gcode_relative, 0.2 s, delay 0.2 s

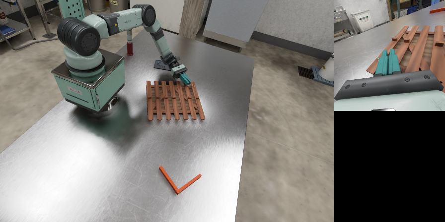R 409 335 48, 84 -50 -20, -51 -86 0, 6. Camera 527 -560 773, -16 64 -75, 92 37 12

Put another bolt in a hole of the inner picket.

G91 G1 X0.1 Y0.0 Z-3.0 A0.0 B0.0 C0.0 S0.0
